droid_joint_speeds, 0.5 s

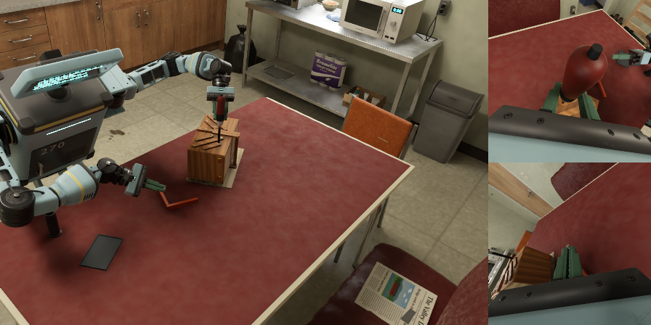R joints 108 14 -95 111 11 -53 -67, 511 147 156, 63 68 -37, 45 -71 -54, 2. L joints 93 100 -46 101 128 -68 -41, 458 490 309, 54 -50 -68, -68 -73 0, 33. Torso joints 361. Base. Camera 1482 -586 1174, -51 63 -59, 73 68 8

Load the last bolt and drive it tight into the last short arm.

[0.21, -0.24, -0.24, -0.15, -0.64, -0.04, -0.42, 1.00, 0.00, -0.01, 0.00, -0.01, 0.00, 0.00, 0.00, 0.79, -0.001, 0.000, 0.000, 0.000]
